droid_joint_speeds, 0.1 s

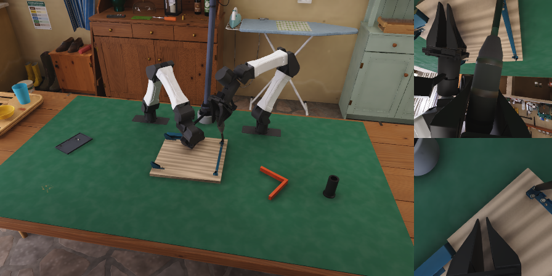R joints 45 29 100 60 61 72, 210 18 30, -44 25 -86, 49 87 0, 12. L joints 52 -30 130 33 105 13, 262 95 156, 64 -40 -66, 54 84 0, 35. Camera 1441 267 916, -80 -15 -58, -18 98 0

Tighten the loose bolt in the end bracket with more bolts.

[0.00, 0.00, 0.00, 0.00, 0.00, 0.00, 0.83, 0.00, -0.04, 0.08, -0.07, 0.00, 0.00, 0.67]
